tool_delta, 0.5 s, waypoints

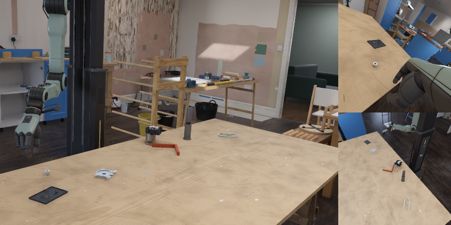R -552 555 1504, 9 100 -2, -16 0 -99, 19, tips 19 29 148, 20 83 150, 8 52 89, -13 48 79. Base. Camera 615, 1 22 98, 100 -7 0

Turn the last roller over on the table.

R500499500500500500501t500501500i500500500m500500500r500500500 B524500500
